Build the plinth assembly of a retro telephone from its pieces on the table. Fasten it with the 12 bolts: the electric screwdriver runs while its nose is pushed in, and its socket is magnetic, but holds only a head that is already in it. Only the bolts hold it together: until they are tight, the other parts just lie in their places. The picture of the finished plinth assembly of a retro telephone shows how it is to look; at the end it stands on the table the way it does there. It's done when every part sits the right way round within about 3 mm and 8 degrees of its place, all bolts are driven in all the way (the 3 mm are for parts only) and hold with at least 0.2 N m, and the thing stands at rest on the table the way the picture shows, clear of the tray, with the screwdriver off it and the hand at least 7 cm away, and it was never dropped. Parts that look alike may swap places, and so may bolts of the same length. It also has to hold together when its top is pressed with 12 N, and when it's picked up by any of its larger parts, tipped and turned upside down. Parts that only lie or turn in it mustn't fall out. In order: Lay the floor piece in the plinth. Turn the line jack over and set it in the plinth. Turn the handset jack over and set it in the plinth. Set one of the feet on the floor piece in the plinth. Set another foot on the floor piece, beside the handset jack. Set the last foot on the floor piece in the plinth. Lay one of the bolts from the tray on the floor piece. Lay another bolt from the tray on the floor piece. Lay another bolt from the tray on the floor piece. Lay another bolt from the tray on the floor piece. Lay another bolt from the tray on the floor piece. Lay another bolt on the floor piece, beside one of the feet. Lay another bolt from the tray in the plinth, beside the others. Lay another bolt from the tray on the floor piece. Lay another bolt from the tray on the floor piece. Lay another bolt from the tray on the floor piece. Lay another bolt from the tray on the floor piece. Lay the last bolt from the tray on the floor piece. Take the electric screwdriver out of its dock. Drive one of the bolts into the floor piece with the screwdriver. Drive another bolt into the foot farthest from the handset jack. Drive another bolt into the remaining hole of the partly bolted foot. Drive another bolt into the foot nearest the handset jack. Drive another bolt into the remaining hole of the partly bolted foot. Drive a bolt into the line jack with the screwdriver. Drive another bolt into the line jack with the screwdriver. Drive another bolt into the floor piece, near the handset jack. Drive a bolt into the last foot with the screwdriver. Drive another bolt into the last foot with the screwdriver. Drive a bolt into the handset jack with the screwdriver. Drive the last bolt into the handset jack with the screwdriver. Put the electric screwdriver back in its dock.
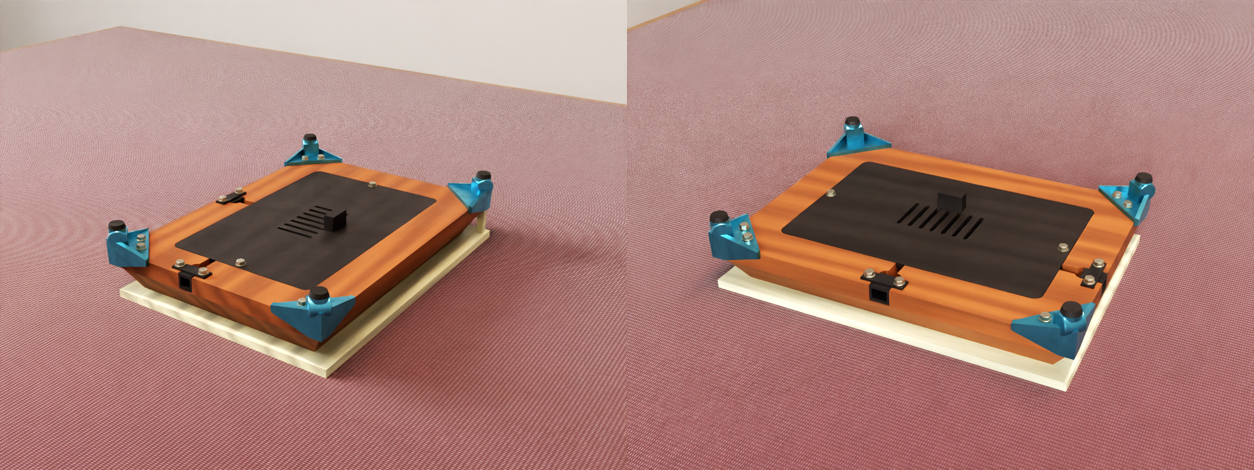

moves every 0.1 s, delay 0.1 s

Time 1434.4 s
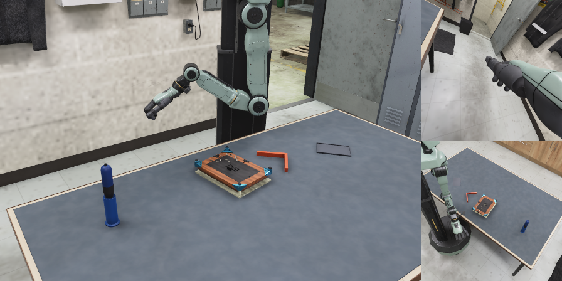C525 R447676680495600494400495500000t579614596i530597625m506601633r483595626e557659696

Re487519499
Re488519499
Re488517499
Re488516499
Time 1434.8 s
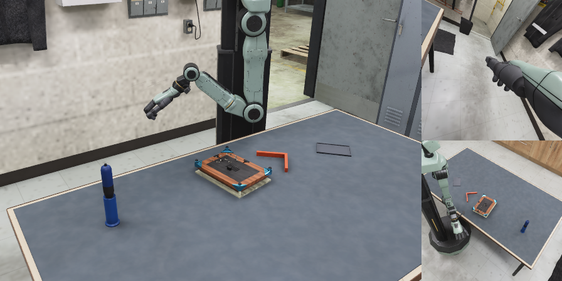C525 R447676680495600494400495500000t579614596i530597625m506601633r483595626e551667695

Re489514499
R500501500e489513499
Re490512499
Re491510499
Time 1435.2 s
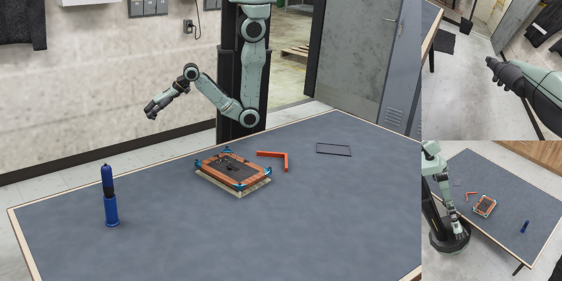C525 R447676680495600494400495500000t579614596i530597625m506601633r483595626e547674695

Re492508499
hold
Re495505500
hold
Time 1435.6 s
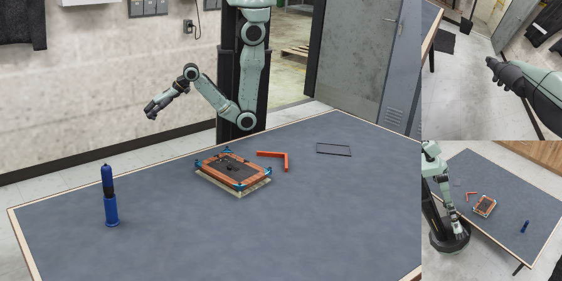C525 R447676680495600494400495500000t579614596i530597625m506601633r483595626e544677695

hold
hold
hold
hold
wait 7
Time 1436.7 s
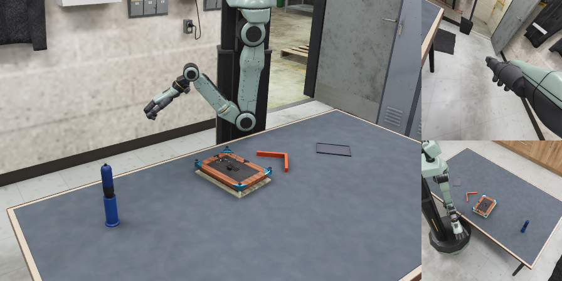C525 R447676680495600494400495500000t579614596i530597625m506601633r483595626e543678695

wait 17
R500500497500499501500
R499499486502496503500
R498498473503493506500
R498497461504490510500
R497496455505488512500
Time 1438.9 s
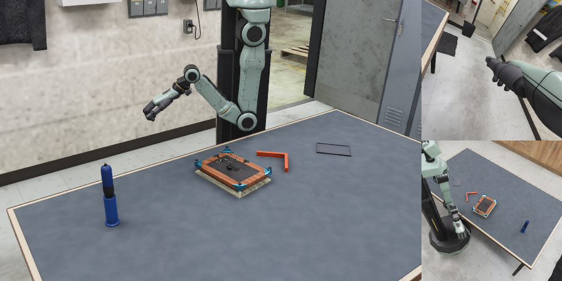C525 R447675674491600496401491494000t579614596i530597625m506601633r483595626e544678695

R497497453505487512500
R497497453505486512500
R497496453505486512500
R497496453504487512500
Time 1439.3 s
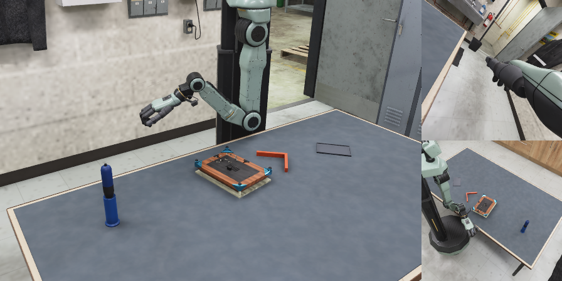C525 R445674654473596502407475474000t579614596i530597625m506601633r483595626e547678696

R497495452504487512500
R497496452505486512500
R498497453505486512500
R498498453504486512500
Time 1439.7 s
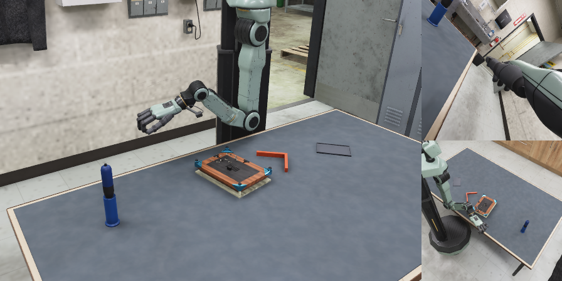C525 R443672633456590503420463454000t579614596i530597625m506601633r483595626e545678695

R497497453504486512500
R496497453505486512500
R496498454505486512500
R496497454504486512500
